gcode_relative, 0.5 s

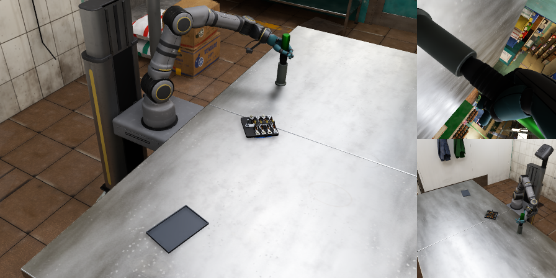R 441 371 142, 84 -43 -33, 41 90 -15, 0, tips 12 52 97, 18 42 98, 4 27 98. Base. Camera 994 -1151 949, -41 68 -61, 85 53 1

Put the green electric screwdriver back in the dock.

G91 G1 X0.5 Y0.2 Z-1.1
M100 (middle) 0.3 0.8 0.8
